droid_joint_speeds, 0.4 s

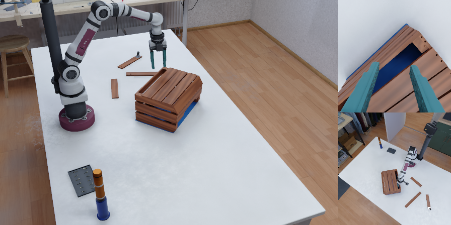R joints -9 30 85 -24 75 84, 444 58 201, 4 -4 -100, 100 -9 4, 48. Camera -82 -1475 1144, 28 74 -61, 94 -35 2

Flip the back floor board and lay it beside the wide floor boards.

[-0.32, 0.28, -0.32, -0.01, 0.08, -0.41, 0.39]
